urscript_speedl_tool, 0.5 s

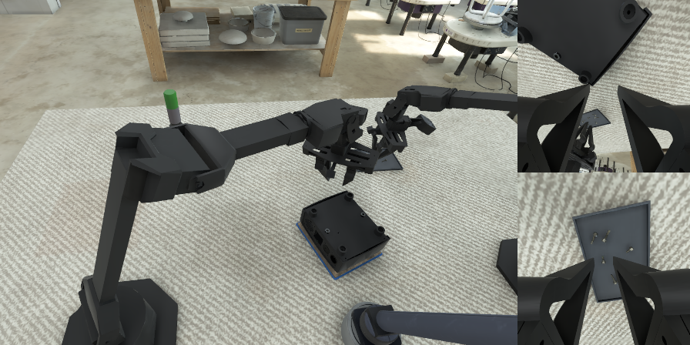R 385 581 638, -3 100 0, 1 0 100, 22. L 205 489 450, 22 97 14, -85 12 51, 33. Camera 625, 3 73 68, 100 -5 0

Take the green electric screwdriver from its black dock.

speedl(in_tool([0.001, -0.006, 0.015, 0.01, 0.00, -0.24]), a=5) # right
rq_move(169) # right
speedl(in_tool([0.050, 0.170, -0.123, 0.37, 0.17, -0.62]), a=5) # left
rq_move(91) # left
